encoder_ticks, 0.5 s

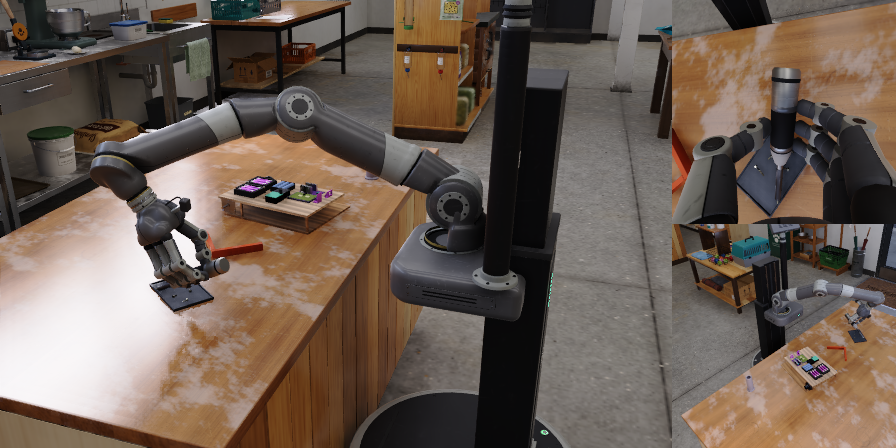R joints -9 58 40 57 -68 132 -91, 552 286 89, -52 -15 -84, 3 98 -20, 28, tips 0 -28 176, 30 24 177, 0 23 178, -30 23 178. Torso joints 588. Base. Camera -206 1396 751, 34 -86 -39, -93 -36 -2
1945,2710,2504,2695,1270,3552,1017,28,0,-28,176,30,24,177,0,23,178,-30,23,178,588,0,0,2048

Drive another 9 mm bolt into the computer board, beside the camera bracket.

1935,2737,2487,2628,1279,3578,1040,13,0,-2,166,30,10,173,0,10,173,-30,8,172,588,0,0,2048
